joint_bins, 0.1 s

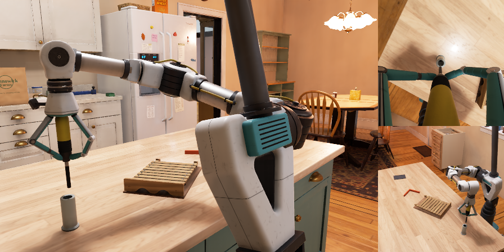R joints 122 -6 -84 68 -77 100 -20, 520 215 183, 2 -1 -100, 9 -100 1, 19, tips 0 -17 166, 15 7 166, -13 7 166. Torso joints 168. Base. Camera -253 513 446, 70 -69 -20, -70 -71 -1

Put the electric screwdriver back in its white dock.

126 128 127 127 127 127 127 6 128 128 128 128 128 128 128 128 128 128 128 128 128
